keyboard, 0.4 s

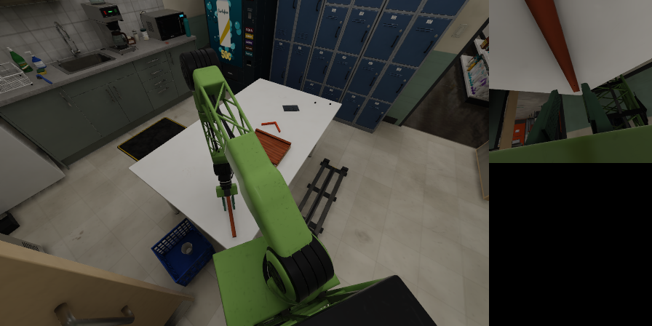R -81 905 425, 13 76 -63, 98 0 19, 38. Base. Head -19 50. Camera 964, 0 77 64, 100 0 0

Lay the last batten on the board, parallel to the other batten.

> f2 w1
